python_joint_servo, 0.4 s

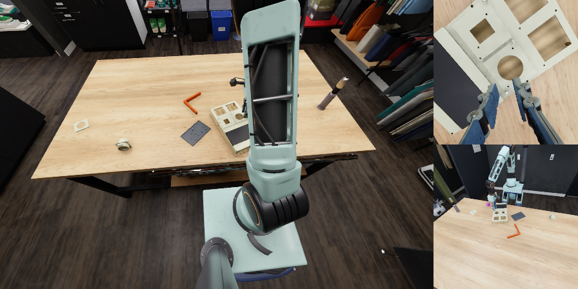R joints -14 34 -29 107 22 44 65, 498 -69 857, 0 0 -100, 100 -2 0, 26. Torso joints 308. Base. Camera -13 129 1428, 50 -5 -87, -9 -100 0
arm.servo_j([-0.246, 0.592, -0.499, 1.872, 0.391, 0.776, 1.127])
arm.gripper.move(0.026)
torso.move(0.308)
base.move(0.000, 0.000, 0.000)

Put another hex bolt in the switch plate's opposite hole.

arm.servo_j([-0.229, 0.563, -0.359, 1.863, 0.272, 0.763, 0.747])
arm.gripper.move(0.030)
